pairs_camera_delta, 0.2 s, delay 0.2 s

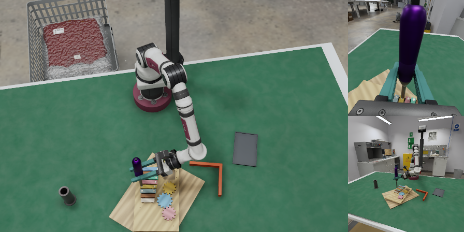R -143 210 1432, -91 36 21, -21 -84 50, 30. Camera 1504, -1 -50 -87

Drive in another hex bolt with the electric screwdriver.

position x=-3 y=-28 z=+15 rotation rx=-6.5 ry=+2.2 rz=+1.8 grip=-30
